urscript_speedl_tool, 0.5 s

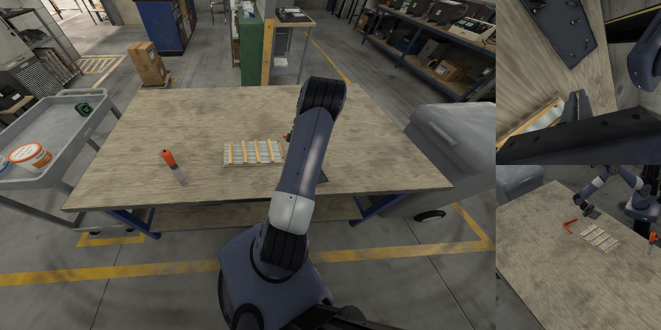R 202 617 510, -23 85 -48, -2 -49 -87, 6. Base. Camera 688, 0 80 60, 100 0 0

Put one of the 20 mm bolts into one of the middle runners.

speedl(in_tool([-0.141, -0.003, 0.000, 0.25, 0.90, 0.26]), a=5)
rq_move(255)
set_base([0.000, 0.000, 0.000])
